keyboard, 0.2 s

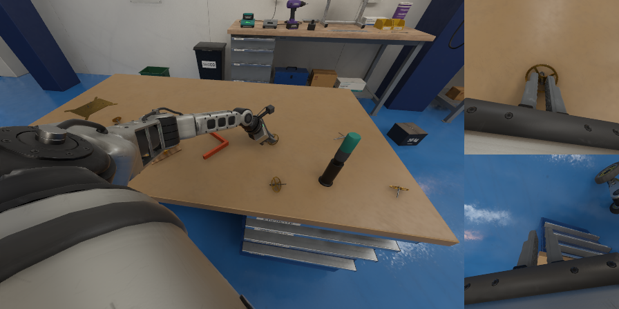R 649 322 -41, 0 100 0, -94 0 -35, 14. L 171 483 580, 66 70 28, 21 19 -96, 13. Base. Head 42 45. Camera 513, 0 71 71, 100 0 0

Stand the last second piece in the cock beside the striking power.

L> x13
